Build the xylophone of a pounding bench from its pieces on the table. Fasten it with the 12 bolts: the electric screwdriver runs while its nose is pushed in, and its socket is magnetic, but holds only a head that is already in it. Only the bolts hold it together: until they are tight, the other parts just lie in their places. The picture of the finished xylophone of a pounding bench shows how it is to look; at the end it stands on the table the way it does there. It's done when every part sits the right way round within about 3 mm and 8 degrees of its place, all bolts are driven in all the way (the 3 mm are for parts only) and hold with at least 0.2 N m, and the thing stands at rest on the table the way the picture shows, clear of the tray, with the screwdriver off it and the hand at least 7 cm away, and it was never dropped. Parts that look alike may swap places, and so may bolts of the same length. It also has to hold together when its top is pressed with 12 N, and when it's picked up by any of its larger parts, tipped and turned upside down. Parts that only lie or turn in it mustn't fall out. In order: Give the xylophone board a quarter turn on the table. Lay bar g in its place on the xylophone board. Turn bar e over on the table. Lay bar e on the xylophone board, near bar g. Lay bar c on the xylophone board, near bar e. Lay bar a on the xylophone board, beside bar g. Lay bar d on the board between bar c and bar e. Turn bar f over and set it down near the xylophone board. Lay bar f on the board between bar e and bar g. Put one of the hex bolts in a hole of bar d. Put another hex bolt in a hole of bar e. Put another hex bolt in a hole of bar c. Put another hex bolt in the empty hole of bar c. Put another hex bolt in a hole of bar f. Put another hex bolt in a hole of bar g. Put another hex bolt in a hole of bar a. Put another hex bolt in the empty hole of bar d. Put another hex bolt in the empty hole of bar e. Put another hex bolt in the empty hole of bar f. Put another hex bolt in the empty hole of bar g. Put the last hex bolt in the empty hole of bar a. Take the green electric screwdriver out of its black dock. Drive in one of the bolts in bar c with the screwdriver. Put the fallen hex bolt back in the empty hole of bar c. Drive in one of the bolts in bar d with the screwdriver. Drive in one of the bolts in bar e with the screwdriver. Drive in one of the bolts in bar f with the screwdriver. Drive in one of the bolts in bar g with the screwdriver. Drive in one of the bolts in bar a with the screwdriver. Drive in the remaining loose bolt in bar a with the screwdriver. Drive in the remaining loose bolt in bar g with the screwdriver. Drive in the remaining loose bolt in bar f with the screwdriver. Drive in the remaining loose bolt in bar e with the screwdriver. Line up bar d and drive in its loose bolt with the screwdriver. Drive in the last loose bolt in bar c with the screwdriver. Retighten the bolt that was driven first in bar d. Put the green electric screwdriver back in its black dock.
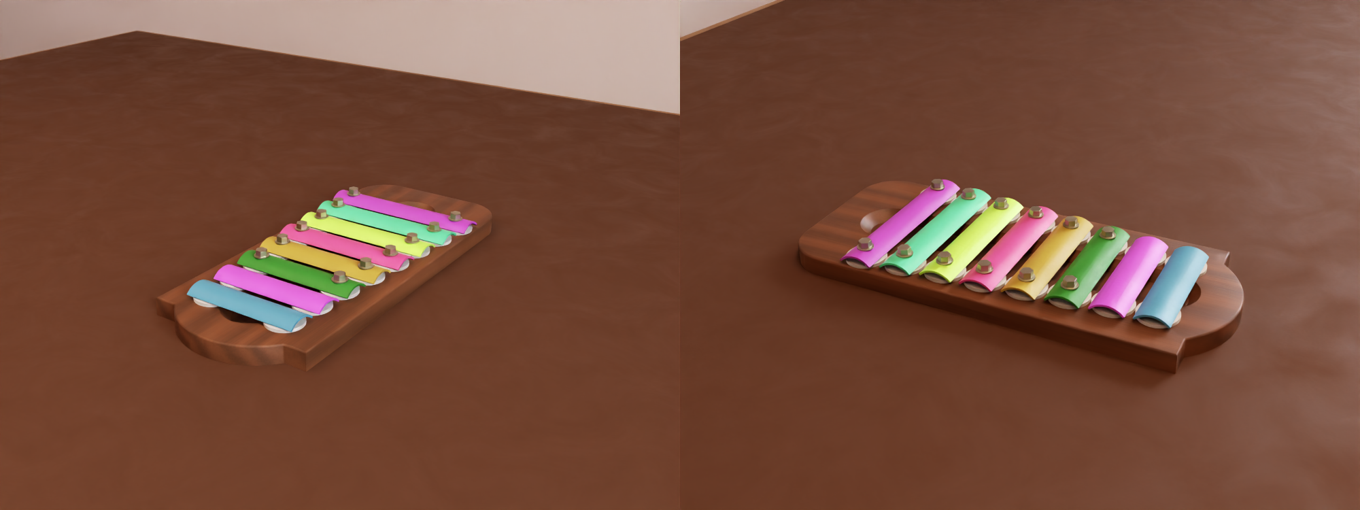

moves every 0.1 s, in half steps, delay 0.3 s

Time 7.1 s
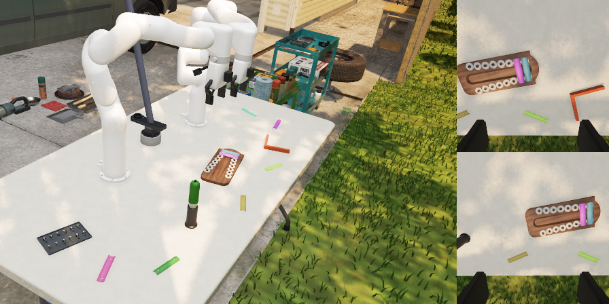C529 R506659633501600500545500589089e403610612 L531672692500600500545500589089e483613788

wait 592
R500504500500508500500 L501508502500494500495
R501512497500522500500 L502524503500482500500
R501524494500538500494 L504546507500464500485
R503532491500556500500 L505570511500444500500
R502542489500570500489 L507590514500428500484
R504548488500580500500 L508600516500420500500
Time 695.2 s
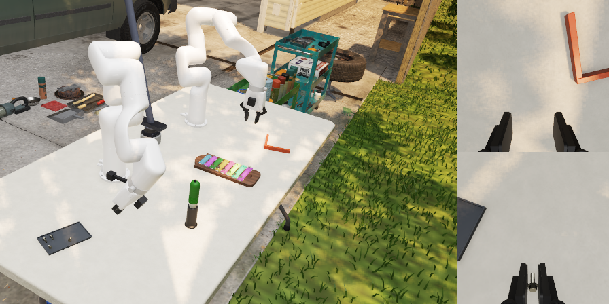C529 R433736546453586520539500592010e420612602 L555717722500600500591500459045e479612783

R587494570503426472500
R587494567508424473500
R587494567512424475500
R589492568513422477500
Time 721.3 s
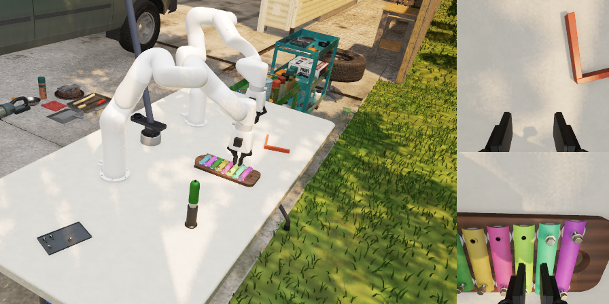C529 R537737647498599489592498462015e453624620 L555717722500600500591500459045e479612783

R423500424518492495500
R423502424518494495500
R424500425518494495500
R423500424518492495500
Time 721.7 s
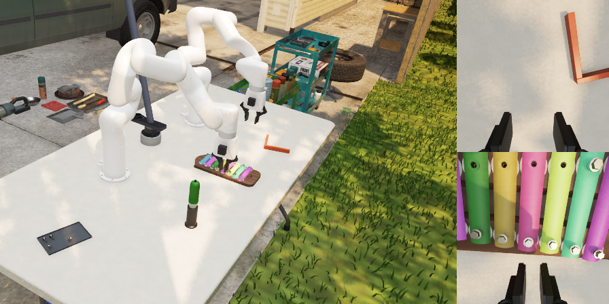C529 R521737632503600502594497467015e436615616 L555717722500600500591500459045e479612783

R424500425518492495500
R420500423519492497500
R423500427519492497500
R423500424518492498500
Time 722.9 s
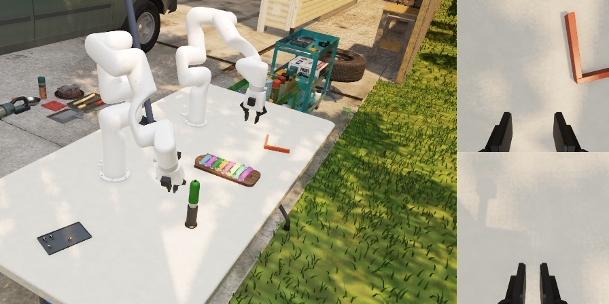C529 R472737584510591541598498482015e413610616 L555717722500600500591500459045e479612783

R423498424520490501500
R422500422520492501500
R421502420520492501500
R421500420519492499500
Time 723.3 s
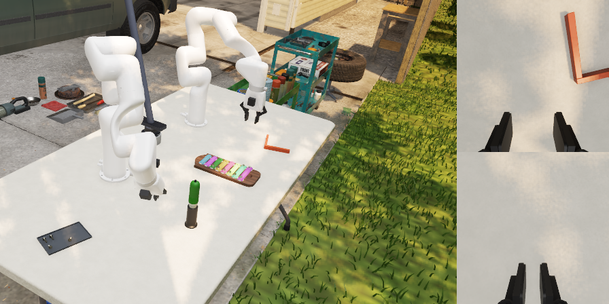C529 R456737568509584554599498488015e417611605 L555717722500600500591500459045e479612783

R422500422519490499500e502540412
R422500422518492502500e468546408
R423500424520492501500e445552407
R421498420520492501500e436560411
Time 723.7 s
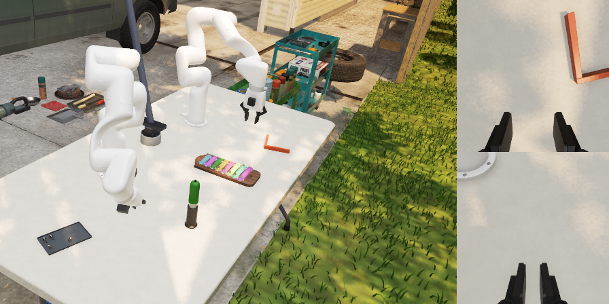C529 R439737552506576565600498493015e422617589 L555717722500600500591500459045e479612783

R423498424519492499500e439568418
R422500422520492501500e438580421
R421500425520492501500e440592427
R431502428518492502500e447600434
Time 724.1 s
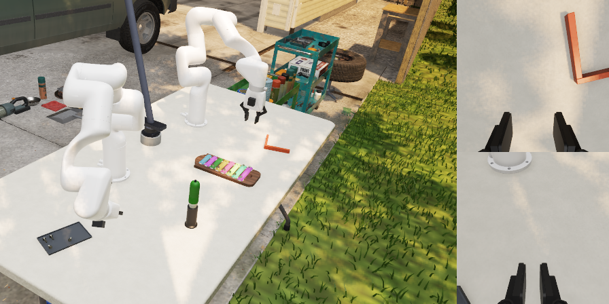C529 R423736536501566575600499499015e413627570 L555717722500600500591500459045e479612783

R436502432516494502500e455608443
R454510452513494501500e471596457
R471520474508496502500
R489528488506498501500e493548483
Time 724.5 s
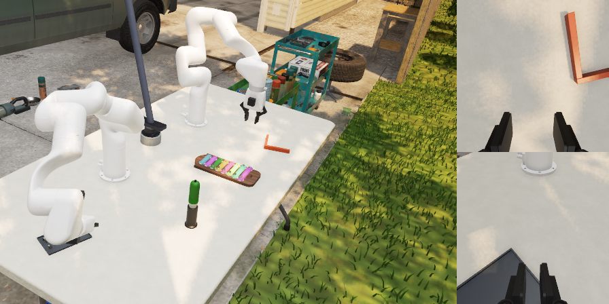C529 R406736520497556583600500504015e401645555 L555717722500600500591500459045e479612783

R498528494
R502520499
hold
R502502499
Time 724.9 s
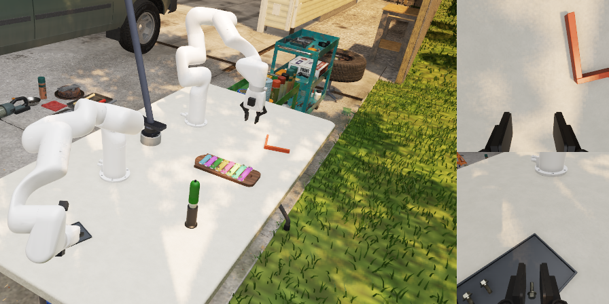C529 R399739513495551586600500506015e396661549 L555717722500600500591500459045e479612783

hold
hold
hold
hold
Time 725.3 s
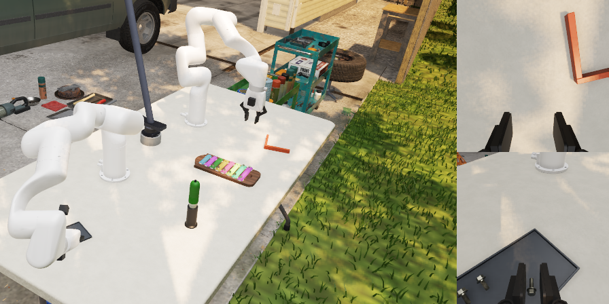C529 R399742513495550586600500506015e396663548 L555717722500600500591500459045e479612783

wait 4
R499500498500498500500
R496502498500496500500
R499506498500496500500
R497508499e494508499
R499508498500498500500
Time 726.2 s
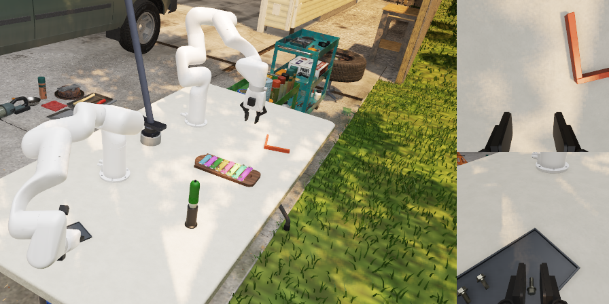C529 R399742512494550586600500507015e396663548 L555717722500600500591500459045e479612783

R497508499
R503508501
R498510501
hold
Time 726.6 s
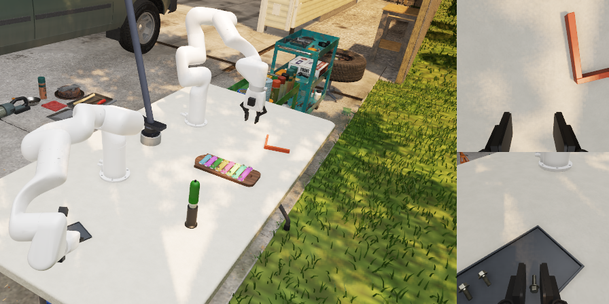C529 R398744512492550586600500509015e396664548 L555717722500600500591500459045e479612783

R500504500
R500500500500500500493
R500500500
hold
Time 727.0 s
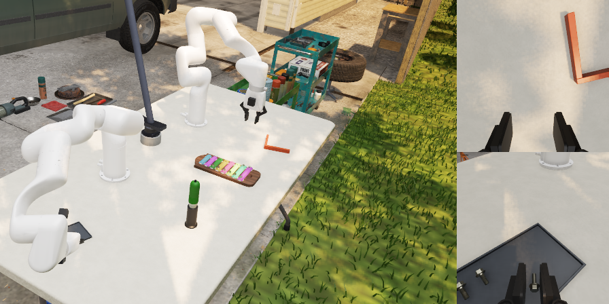C529 R398745512492550586600500509015e396665548 L555717722500600500591500459045e479612783

hold
hold
R500500500500500500496
R500500500500500500504
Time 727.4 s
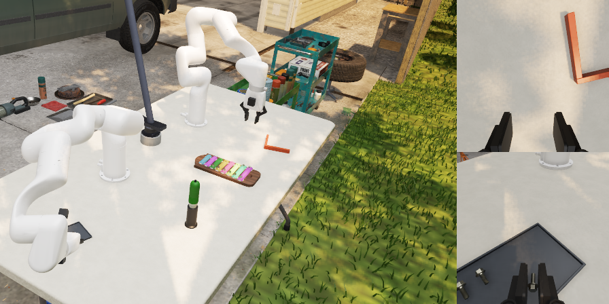C529 R398745512492550586600500509011e396665548 L555717722500600500591500459045e479612783

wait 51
R501488502
R501470502
R517460508496508501500
R538462521493518500500
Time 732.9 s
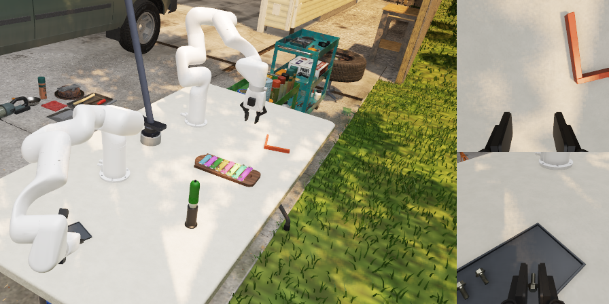C529 R398745512492550586600500509010e396665548 L555717722500600500591500459045e479612783

R563474537487526499500
R584484550483532499500
R590492563484530501500
R591496572484522501500
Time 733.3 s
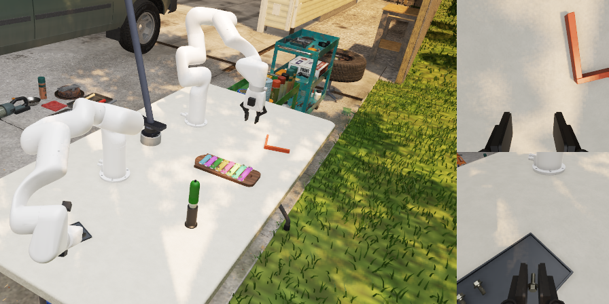C529 R402739514497552585600501504010e394658551 L555717722500600500591500459045e479612783

R589496576486514500500
R583496575486508500500
R580498577487506502500
R578498578487504502500
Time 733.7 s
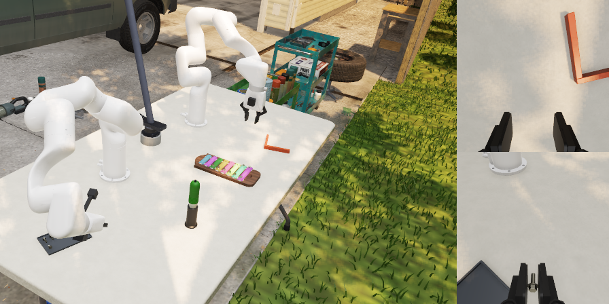C529 R420736527512561578599501485010e392639562 L555717722500600500591500459045e479612783

R576498579487502502500
R580496581487500502500
R583496582488500501500
R584494583488500501500
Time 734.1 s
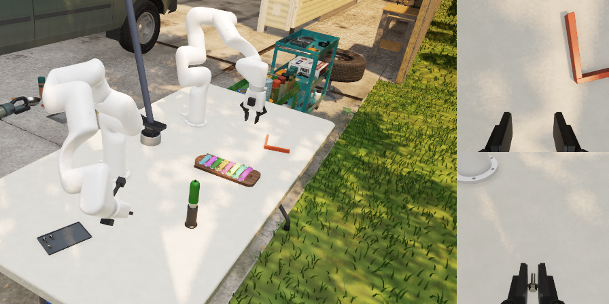C529 R437736543514568572598500480010e398625574 L555717722500600500591500459045e479612783

R579496580489502502500
R579498580488500501500
R580498581488500501500
R582496580487500502500
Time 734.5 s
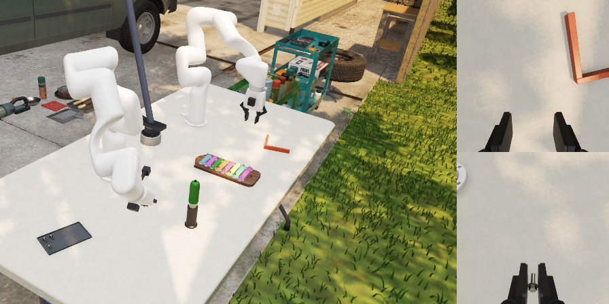C529 R454735560513574566598500481010e407617587 L555717722500600500591500459045e479612783

R579498580487502502500
R579500580488500501500
R579498580488500501500
R583496582488500501500
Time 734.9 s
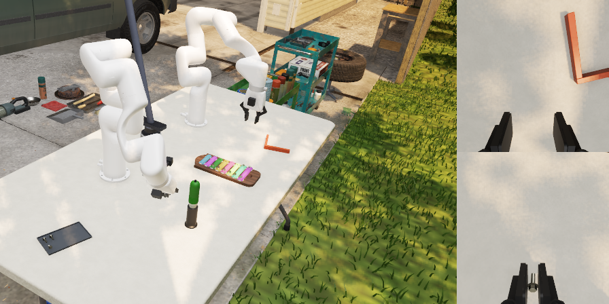C529 R471734576512580559598500480010e416612601 L555717722500600500591500459045e479612783

R584496583489500502500
R582498580489500502500
R585496581488500501500e506504477
R580496581488500501500
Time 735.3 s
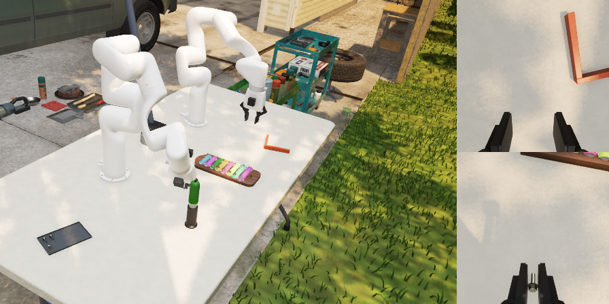C529 R488734593510585552598500480010e421611611 L555717722500600500591500459045e479612783

R582494580487502499500
R579498582487502502500
R579498582484504501500
R576500582481504503500
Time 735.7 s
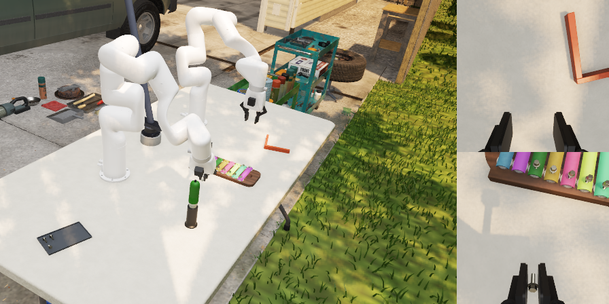C529 R505734610509589545598500480010e422612606 L555717722500600500591500459045e479612783

R574498586478506503500
R572498587474510505500
R564500589468514507500
R558502591462518511500
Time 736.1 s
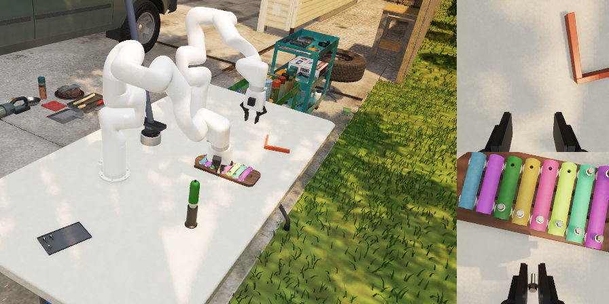C529 R521733627507593535598501478010e432615600 L555717722500600500591500459045e479612783

R551502591460520512500
R543502579462520511500
R530510552471514507500
R517518529482508505500
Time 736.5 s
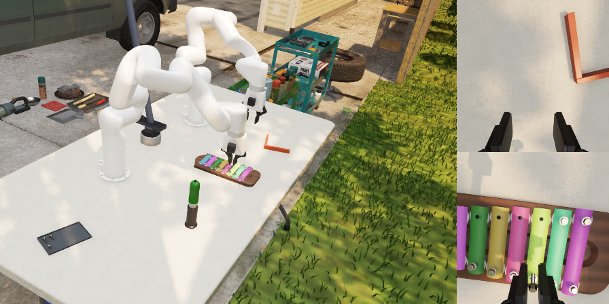C529 R534734646503599515595502469010e447621607 L555717722500600500591500459045e479612783

R509524506
R502522503 L500500500
R501514502
R500508500
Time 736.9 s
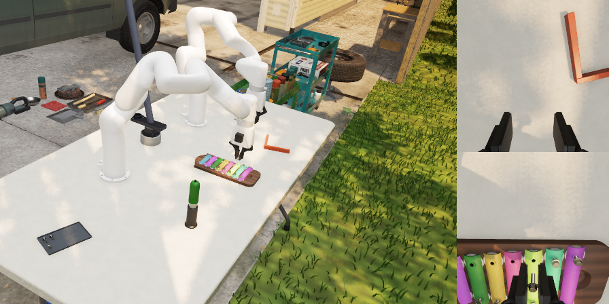C529 R541736659497600495591500458010e459628616 L555717722500600500591500459045e479612783

hold
hold
hold
hold
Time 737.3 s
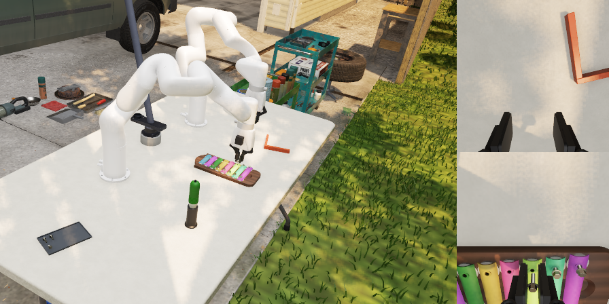C529 R541739659497600494591500458010e460630617 L555717722500600500591500459045e479612783

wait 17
R501502502499500503500
R501504504499500506500
R501504504499500506500
R501504502
hold
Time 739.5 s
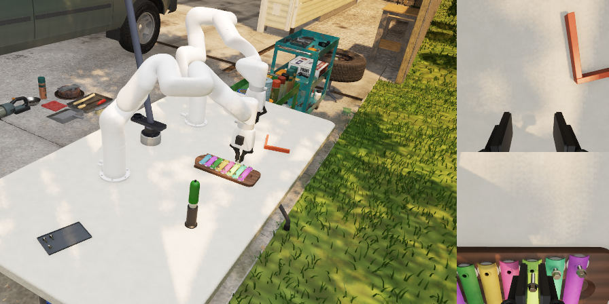C529 R541739660496600494591501458010e461630617 L555717722500600500591500459045e479612783

R500504500
hold
hold
R499502498
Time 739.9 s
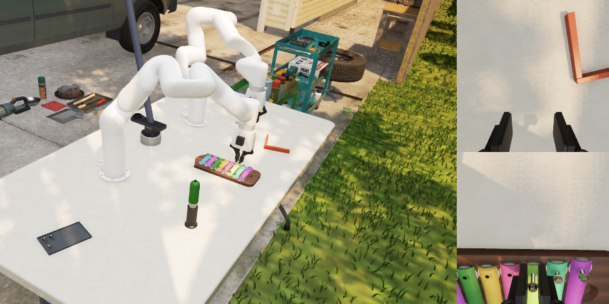C529 R542740660494600494591503458010e462631617 L555717722500600500591500459045e479612783

hold
R498502497
hold
hold
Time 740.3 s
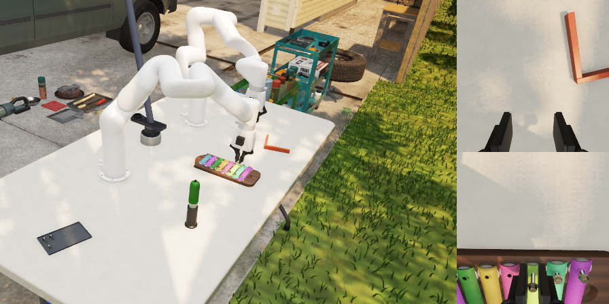C529 R542740660494600494591502458010e462631617 L555717722500600500591500459045e479612783

R501500502498500501500
R501500502497500502500
R499502503495500503500
R501504502494500502500
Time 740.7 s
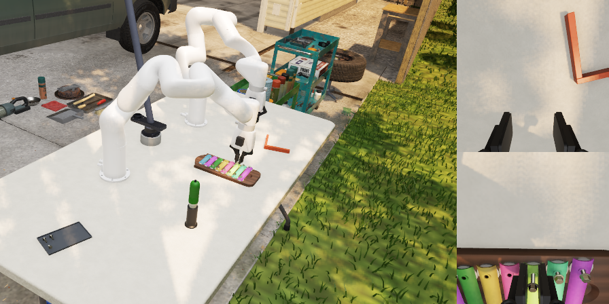C529 R541740660494600494591503458010e462631617 L555717722500600500591500459045e479612783

R501506502491500504500
R501506502491500504500
R500504500491500504500
R500504500492500503500
